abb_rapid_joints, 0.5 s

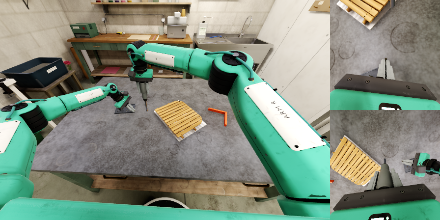R joints 104 -9 -99 53 -73 89 -119, 654 151 245, 0 0 -100, 0 100 0, 34. L joints 80 44 -94 69 -62 64 -101, 707 270 39, 2 -53 -85, -90 36 -25, 2. Torso joints 563. Base. Camera 139 7 599, 72 4 -69, 5 -100 0
T_ROB_R: MoveAbsJ [103.9,-9.3,-99.0,52.8,-72.5,89.1,-118.9], vmax, fine, tool0;
T_ROB_R: g_MoveTo 34.5;
T_ROB_L: MoveAbsJ [79.7,44.3,-94.5,69.2,-61.7,63.8,-101.2], vmax, fine, tool0;
T_ROB_L: g_MoveTo 1.7;
Set_torso [563.3];
Set_base [0.0,0.0,0.0];

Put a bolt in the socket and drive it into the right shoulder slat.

T_ROB_R: MoveAbsJ [103.9,-9.2,-99.0,52.8,-72.5,89.1,-118.9], vmax, fine, tool0;
T_ROB_R: g_MoveTo 24.5;
T_ROB_L: MoveAbsJ [64.7,46.1,-81.2,71.2,-36.6,60.4,-101.2], vmax, fine, tool0;
T_ROB_L: g_MoveTo 0.2;
